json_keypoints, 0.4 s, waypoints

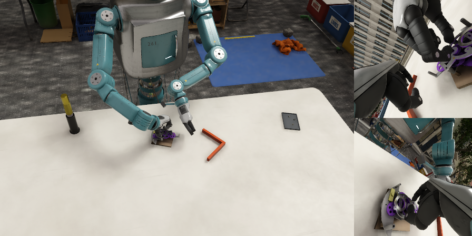R 535 -141 803, 10 20 -98, -49 86 13, 5, tips 18 32 106, 18 61 108, 6 44 74. L 588 -31 807, 40 24 -88, -91 24 -34, 9, tips 18 -29 107, 18 -64 108, 7 -43 74. Base. Camera 1376 -532 1876, -61 33 -72, 43 90 4
{"right": {"points": [523.1, -165.1, 920.4, 541.2, -152.0, 801.8, 528.9, -130.6, 805.0], "thumb": [17.7, 32.4, 106.4], "index": [18.4, 61.0, 107.6], "middle": [5.8, 43.6, 73.8]}, "left": {"points": [540.1, -59.9, 912.9, 575.0, -26.9, 802.0, 601.7, -34.1, 812.1], "thumb": [17.6, -29.3, 106.6], "index": [17.6, -64.3, 107.6], "middle": [6.6, -43.3, 74.0]}, "base": [0.0, 0.0, 0.000]}

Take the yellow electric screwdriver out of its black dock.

{"right": {"points": [522.7, -164.3, 945.0, 540.7, -151.0, 826.4, 528.5, -129.7, 829.6], "thumb": [17.8, 32.1, 106.5], "index": [18.4, 60.9, 107.5], "middle": [5.8, 43.7, 74.1]}, "left": {"points": [540.1, -59.9, 912.9, 574.9, -26.9, 801.9, 601.7, -34.2, 812.1], "thumb": [17.6, -29.4, 106.7], "index": [17.3, -64.3, 107.6], "middle": [6.6, -43.3, 74.1]}, "base": [0.0, 0.1, 0.000]}
